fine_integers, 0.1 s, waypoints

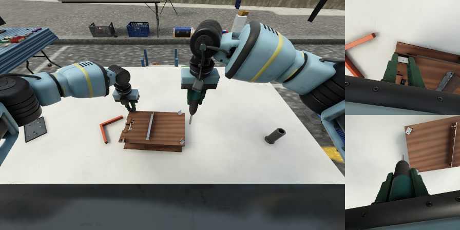R 486 -83 278, -1 0 -100, 0 100 0, 32. L 599 223 101, -1 0 -100, -6 -100 0, 19. Base. Camera 156 0 609, 62 0 -78, 0 -100 0
48630,-8339,27832,-12,-31348,49,3239,59929,22306,10095,31387,-972,-226,1922,0,0,0

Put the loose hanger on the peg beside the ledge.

48603,-8292,27981,-7,-31369,213,0,59950,22318,9952,31379,-1108,-362,879,0,42,6
